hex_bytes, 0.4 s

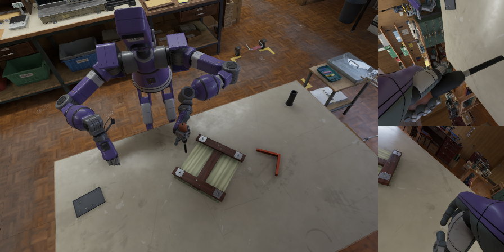R -406 946 531, -1 100 0, 50 0 -86, 5, tips 17 33 107, 18 61 108, 6 44 74, -10 40 66. L -36 805 528, 53 35 -77, 84 -9 53, 0, tips 65 -96 79, 21 -29 72, 5 -25 64, -11 -25 58. Base. Camera 1119, -4 79 61, 100 5 0

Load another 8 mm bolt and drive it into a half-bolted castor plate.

800800800800800800F32800800800800800800800800800800800800800800800800800800FFF8008008008008008008008008008008008008814D587E
